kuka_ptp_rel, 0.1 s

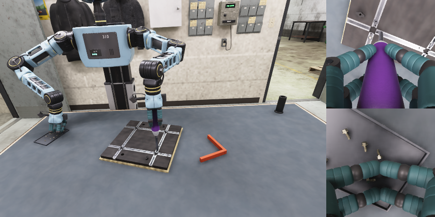R joints 53 57 -94 111 -131 75 56, 361 -261 -1, 3 -19 -98, -99 -17 0, 0, tips 19 -6 108, 19 5 108, -19 5 108, -19 -5 108. L joints 72 48 -75 73 79 -88 30, 558 321 171, 0 -1 -100, -99 -11 1, 9, tips 20 12 129, 19 -13 129, -19 -9 129, -19 10 129. Torso joints 732. Base. Camera 1162 385 548, -89 -4 -46, -2 100 -5

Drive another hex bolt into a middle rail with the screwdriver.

R: GRIP(0.2)
R: SET_index({index_x 0.0, index_y -0.4, index_z -1.1})
R: SET_middle({middle_x 0.0, middle_y -1.1, middle_z -0.9})
L: PTP_REL {A1 -0.14, A2 -0.08, A3 -0.03, A4 -0.13, A5 -0.06, A6 0.16, A7 -0.04}
L: GRIP(0.0)
